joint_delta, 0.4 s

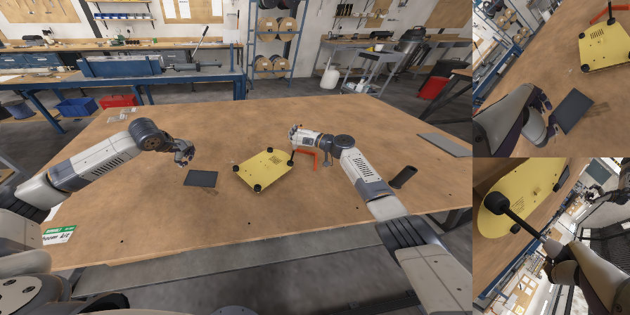R joints 57 22 -40 53 118 -44 -166, 806 -110 181, 94 34 -8, -34 93 -11, 0, tips 35 64 103, 20 38 67, 5 37 67, -9 33 63, -22 31 61. L joints 47 65 -42 116 58 -72 33, 538 300 143, -1 0 -100, -98 18 0, 3, tips 18 -34 106, 18 -60 108, 6 -44 74, -10 -40 66, -22 -39 59. Torso joints 622. Base. Head 12 42. Camera 130 17 581, 73 15 -67, 20 -98 0

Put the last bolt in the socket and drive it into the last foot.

R482480552493457480490500t499501499i501509490m500509490r499511490l501508486 L501498500498500499499501t501499500i500500500m500500500r500500500l500500500 B500500500 E500500
